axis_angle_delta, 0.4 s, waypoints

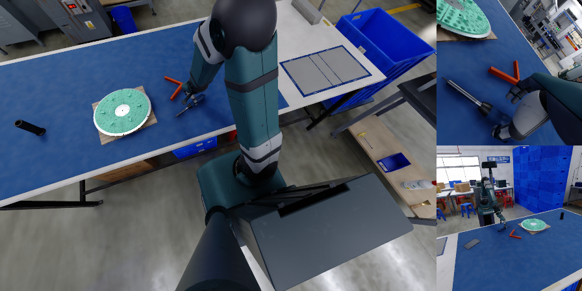R 530 121 67, 2 -6 -100, 95 31 0, 57, tips 15 11 124, 21 83 126, 4 83 125. Base. Camera -7 155 707, 34 -12 -93, -33 -95 0

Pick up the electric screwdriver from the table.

position: 0.5 0.0 -4.7; rotation: -0.60 -0.22 0.77 4.5; gripper: 5.8; thumb: 0.0 0.0 0.0; index: 0.0 0.0 0.0; middle: 0.0 0.0 0.0
base: 0.0 0.0 0.0
